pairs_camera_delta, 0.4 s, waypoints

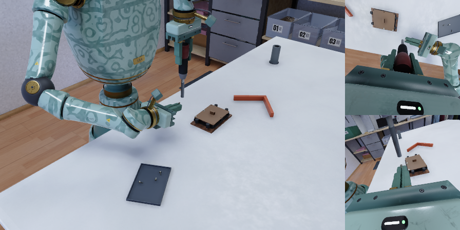R 16 -26 1095, 65 -24 72, 75 37 -55, 2. L 34 -178 1016, 0 83 56, -67 41 -62, 34. Base. Camera 1446, 0 -83 -55

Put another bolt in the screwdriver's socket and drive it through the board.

R: position x=+2 y=-1 z=+2 grip=-2 | L: position x=-1 y=+1 z=+0 rotation rx=-0.1 ry=+0.0 rz=+0.0 grip=-10 | base forward=+0 left=+0 turn_left=+0.0
